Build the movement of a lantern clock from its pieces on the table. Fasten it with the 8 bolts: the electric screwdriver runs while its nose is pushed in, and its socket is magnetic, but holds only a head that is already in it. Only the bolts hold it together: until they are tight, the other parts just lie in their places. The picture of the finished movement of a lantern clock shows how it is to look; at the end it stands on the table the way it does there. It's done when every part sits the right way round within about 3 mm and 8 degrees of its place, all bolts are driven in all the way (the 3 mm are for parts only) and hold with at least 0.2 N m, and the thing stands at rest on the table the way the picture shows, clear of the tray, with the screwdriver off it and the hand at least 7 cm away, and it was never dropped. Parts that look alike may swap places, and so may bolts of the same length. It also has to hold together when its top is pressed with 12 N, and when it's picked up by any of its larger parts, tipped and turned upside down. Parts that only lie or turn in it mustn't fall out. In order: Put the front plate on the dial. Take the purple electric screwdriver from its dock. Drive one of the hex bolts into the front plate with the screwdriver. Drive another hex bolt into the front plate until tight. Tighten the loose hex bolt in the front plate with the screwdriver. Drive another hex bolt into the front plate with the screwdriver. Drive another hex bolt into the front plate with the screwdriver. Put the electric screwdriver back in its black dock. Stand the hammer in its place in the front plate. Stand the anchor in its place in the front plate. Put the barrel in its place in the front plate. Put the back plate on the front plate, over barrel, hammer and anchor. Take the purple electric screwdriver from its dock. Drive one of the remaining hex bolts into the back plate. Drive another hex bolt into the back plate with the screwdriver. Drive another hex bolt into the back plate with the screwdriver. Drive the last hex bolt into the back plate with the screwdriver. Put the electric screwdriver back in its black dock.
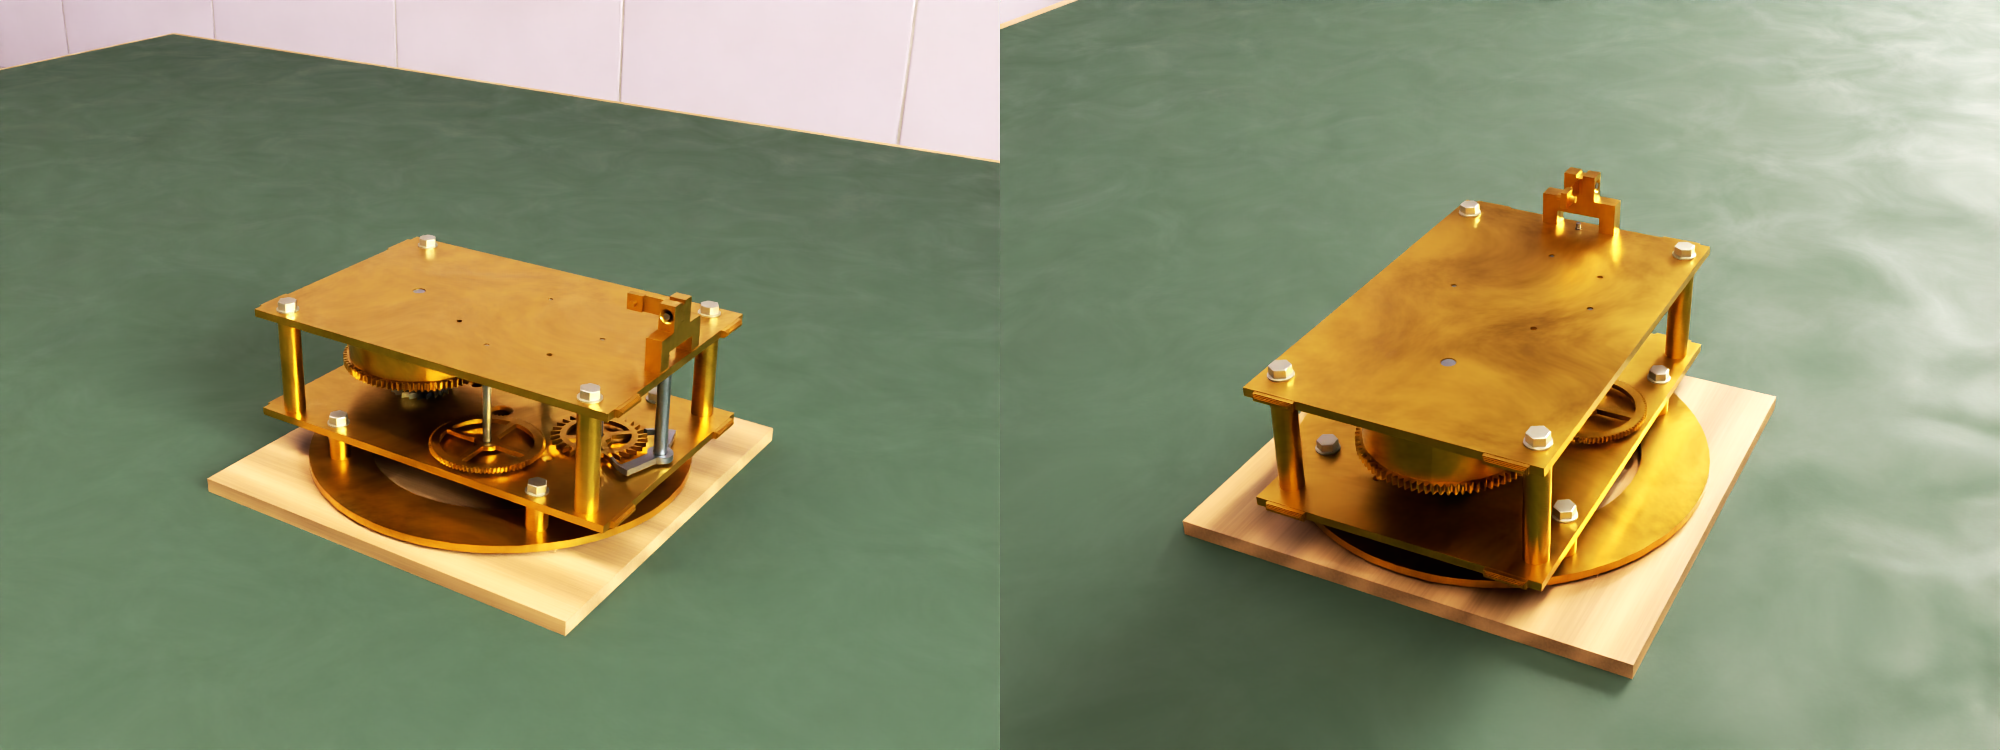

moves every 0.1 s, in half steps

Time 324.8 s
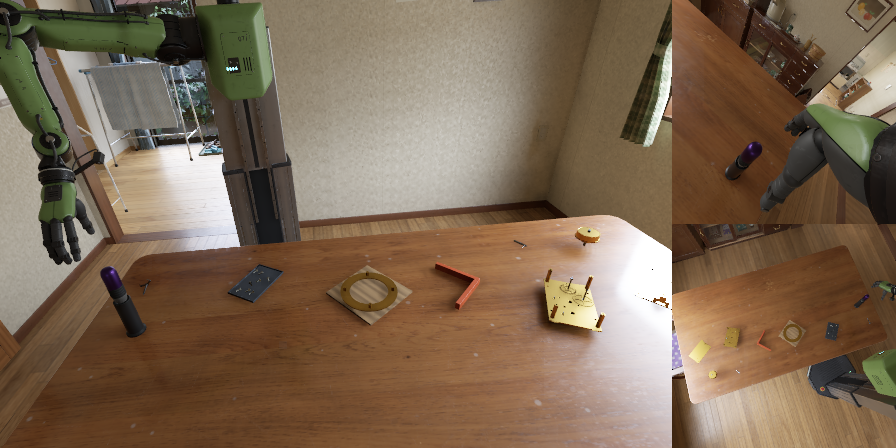C530 R351602420500600499526499403096t515488623i521606624m504606625r487607622e319494477

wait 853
Rr500498500
Ri501500500m501500500r500475500
Ri502500500m502500500r501445484
Rr502440459
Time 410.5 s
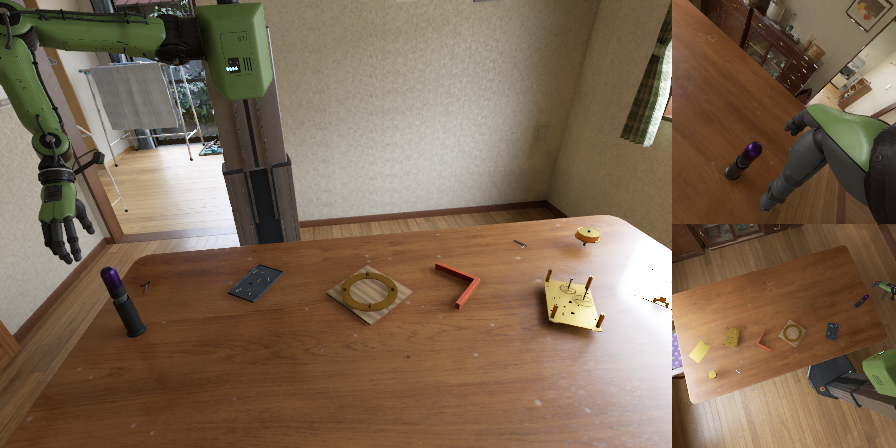C530 R351602420500600499526499403096t515488623i522605624m505606625r488566615e319494477

Rr503460446
Ri501500500r502487463
Rr501498483
Rr500500495
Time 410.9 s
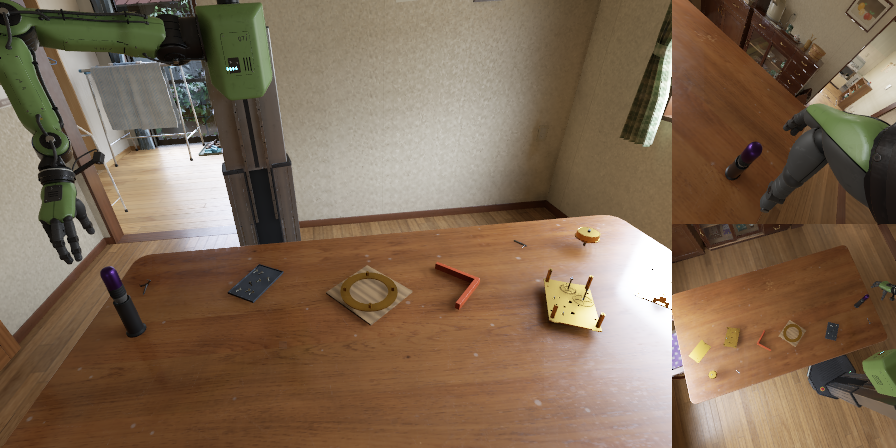C530 R351602420500600499526499403096t515488623i524605624m506606625r490540569e319494477

hold
Rr500500498
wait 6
Rt500507501i500490501m500493500
R498498500500502498500t500512501i500485501m500488500
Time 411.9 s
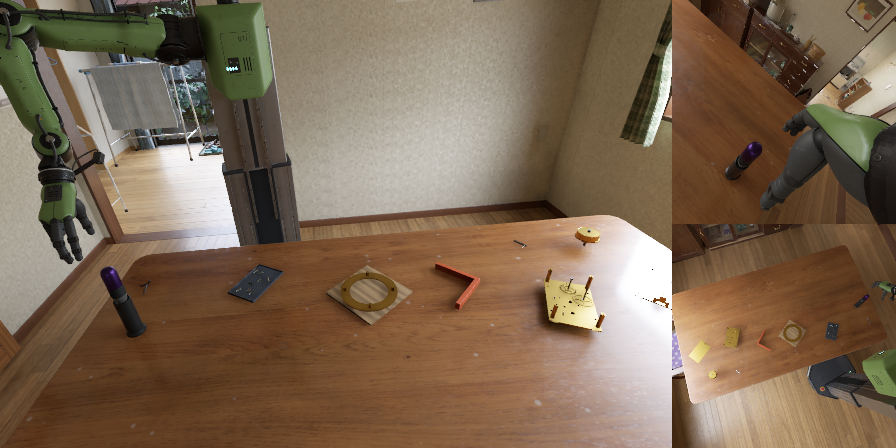C530 R351602420500600499526499403095t515491624i524599625m506603625r490540566e319494477

R492498500497502495500t500512501i500486500m500488500
R485496500494504491500t500513500i500489500m500488500
R481494499491506488500t500513500i500488500m500488500
R477494498488508485500t500513500i500487500m500488500
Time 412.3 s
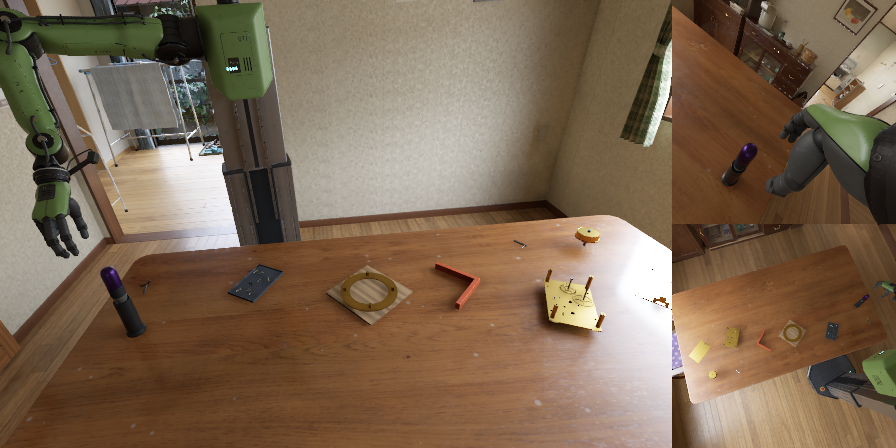C530 R348601419507600494522492403062t515508624i524583625m506587625r490540566e314498484

R474496496485510483500t500513500i500488500m501488500
R476498494485510483500t500511500i500488500m501488500
R477502491483512484500t500510500i500488500m500488500
R479504489481512484500t500509500i500489500m500488500
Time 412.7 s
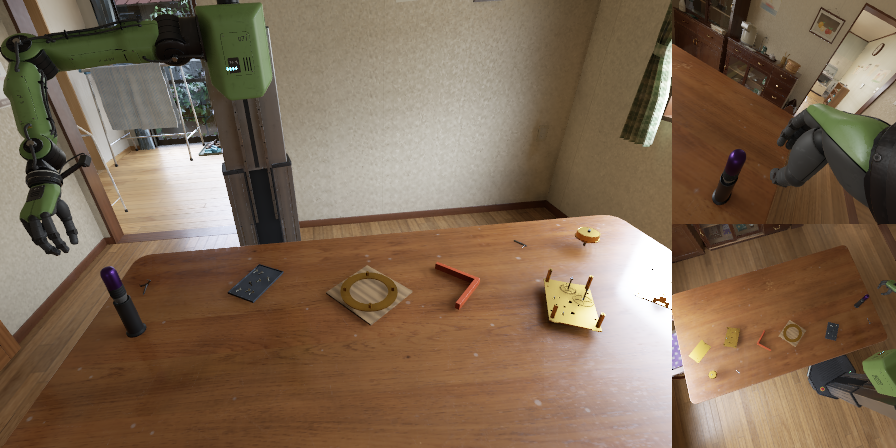C530 R343601417518597482512479403034t515521624i524568626m506572625r490540566e308511498

R480508487480512485500t500509500i500495500m500489500
R481510484480514487500t500509500i500496500m500495500
R485516481481516488500t500504500m500496500
R488518478481516490500t500504500
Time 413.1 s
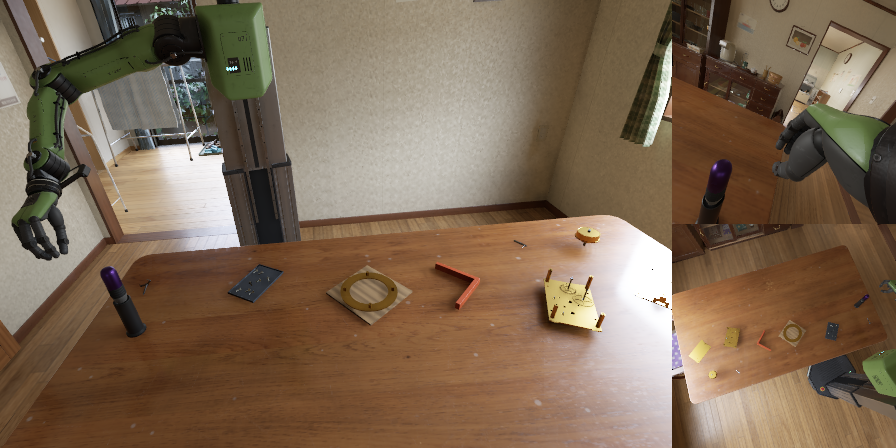C530 R340603413524591466500465406019t515529624i524562626m506564626r490540566e307529510

R493522473481516490500t501506499i500496499m500495499r500500499
R496526468482518492500t501514496i499493498m499492497r500500497
R501530463483520496500t499500500i500501500m499500500r500500501
R505534455485520500500t499496501m500503501r500500501
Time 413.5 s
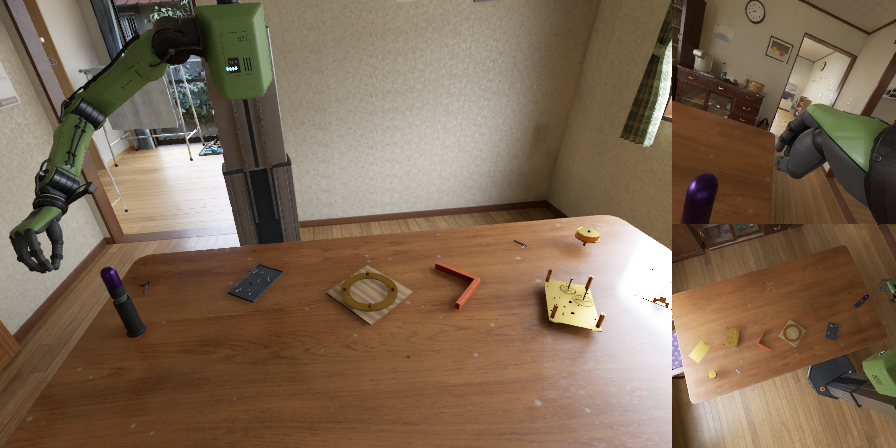C530 R339609405523585452486454412007t515537623i523559625m506559624r490540565e314550515

R510536452490522502500
R518538448495522505500
R523538446500520508500
R530538447506518509500
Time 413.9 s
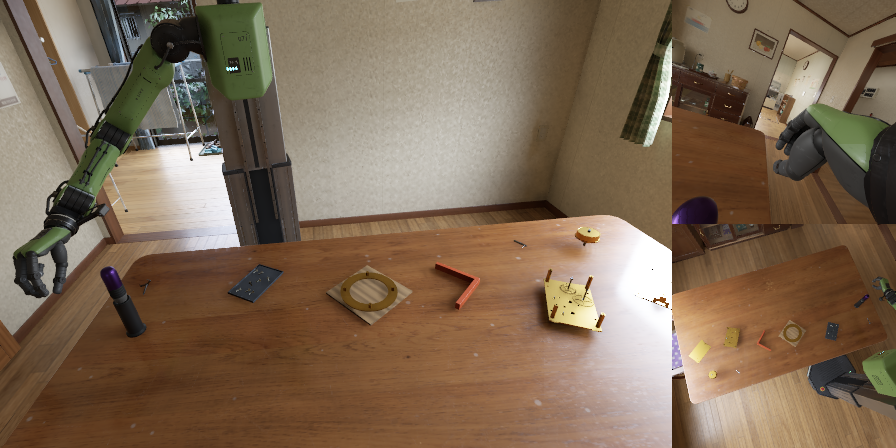C530 R343617395512584448476451416016t515531624i524562625m506562625r490540566e330568511

R535538450510516508500
R544538454515512509500
R551536458518508508500
R556532467523506509500
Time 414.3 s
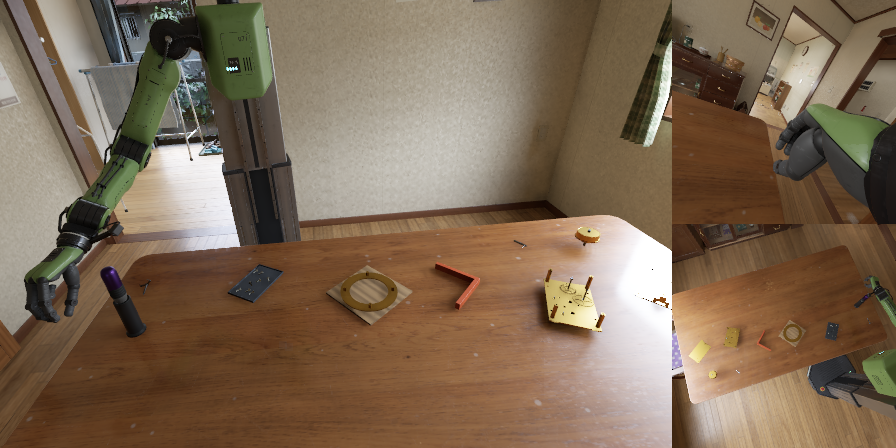C530 R352625386503590457471460413016t515531624i524562625m506562625r490540566e347577501

R558528475525502508500
R559528481525498508500
R559528487525496508500
R556526492525494508500
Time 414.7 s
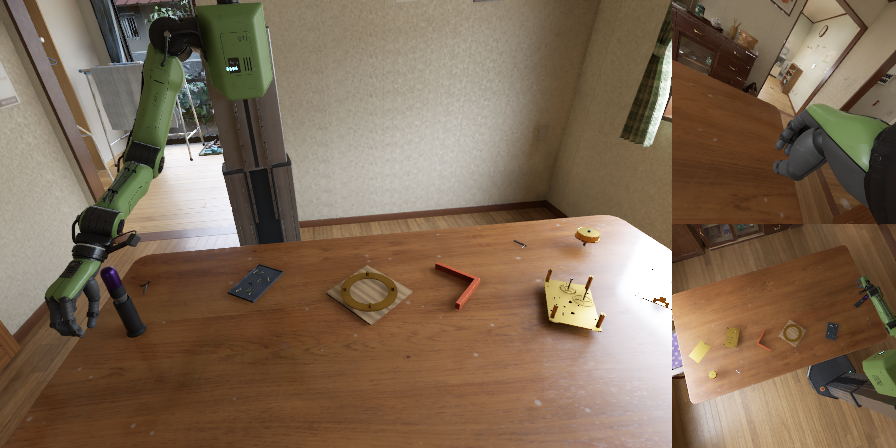C530 R364631383498597474475474407016t515531624i524562625m506562625r490540566e360580491

R553522497525492508500
R551518499525490508500
R550514502522490507500
R547510505522488507500
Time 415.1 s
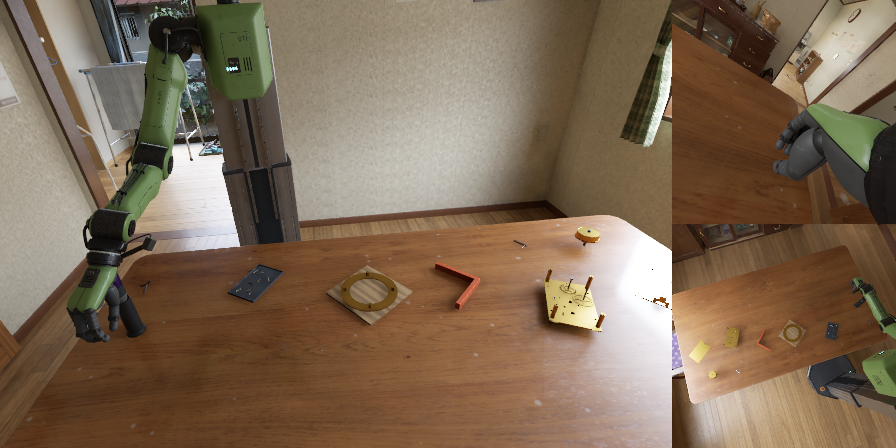C530 R374635383494599490483490402016t515531624i524562625m506562625r490540566e370579484

R545506507522486507500
R543504507522486507500
R544504509522486507500
R542502510520484507500
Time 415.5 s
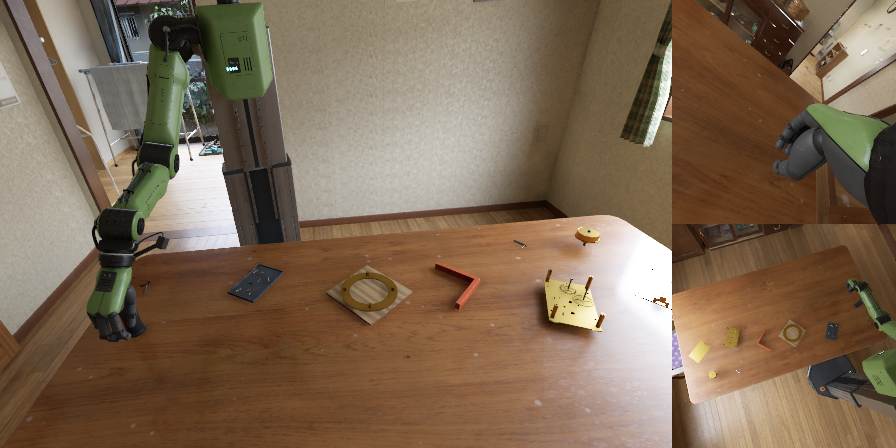C530 R383636386489599506493505400016t515531624i524562625m506562625r490540566e377577479

R544500511520482505500
R543500514520482505500
R543498514520482505500
R538498513520482505500
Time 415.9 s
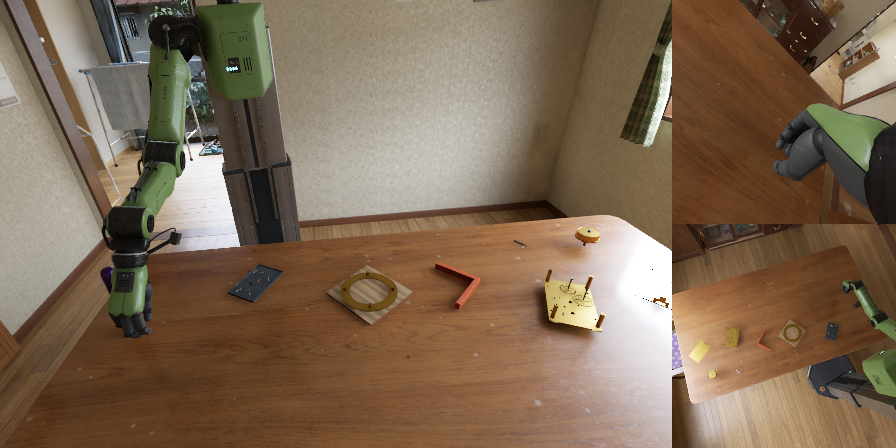C530 R391636389483597518506519402016t515531624i524562625m506562625r490540566e383575475

R537498515519482503500
R537496517517482504500
R537496517517480504500
R537494517517480504500
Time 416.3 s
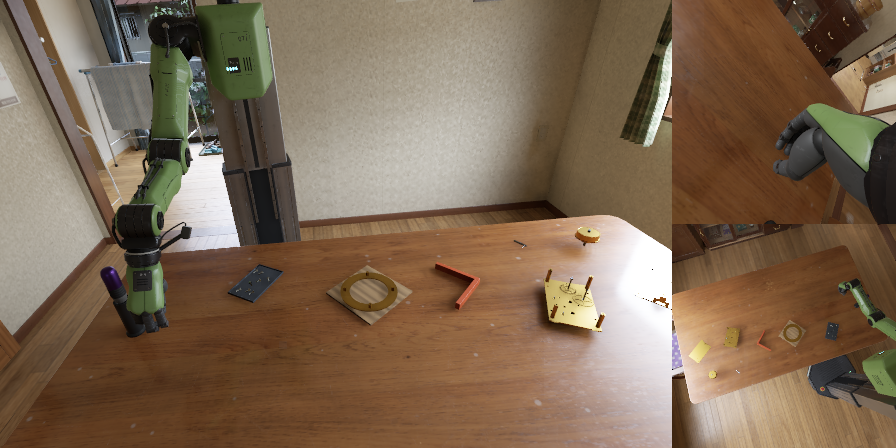C530 R398635393477593528519532407016t515531624i524562625m506562625r490540566e389572471

R537496517519480503500
R537496517519480501500
R536494518517480502500
R536492520515478502500
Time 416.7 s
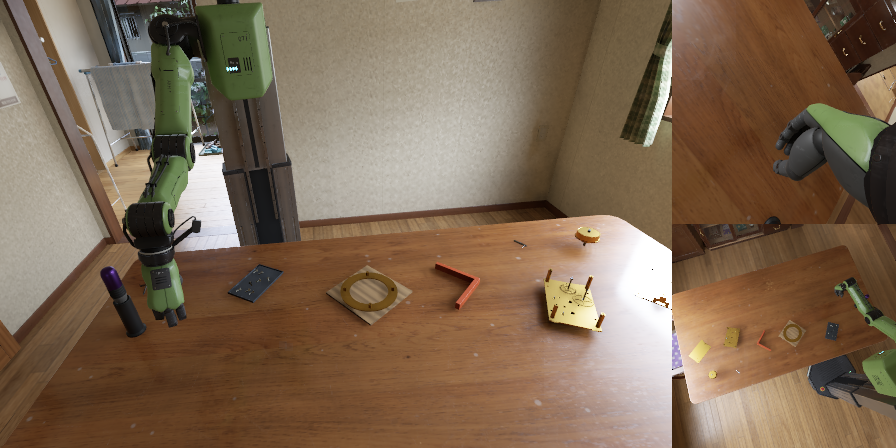C530 R406633397471589536532544416016t515531624i524562625m506562625r490540566e394569468

R534492520517478502500
R534490520516478500500
R532490521515480500500
R530492521515480500500
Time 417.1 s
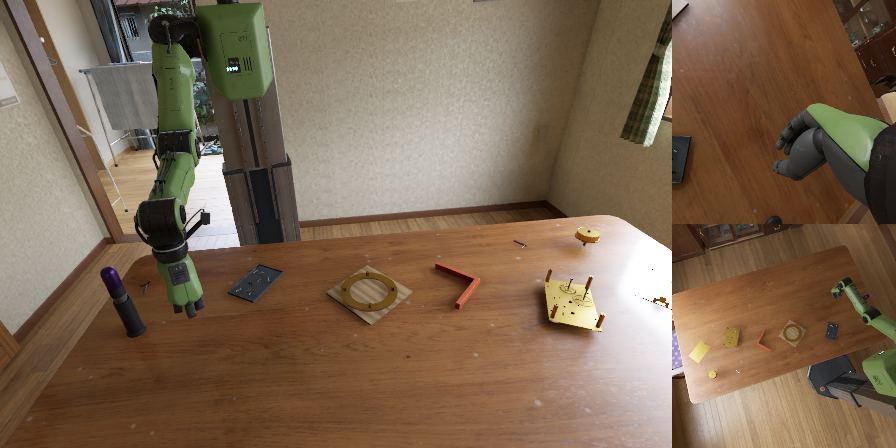C530 R412631402465584540544553427016t515531624i524562625m506562625r490540566e399566466

R525494518513482501500
R520496515510486499500
R515496511506490500500
R510498506504494499500
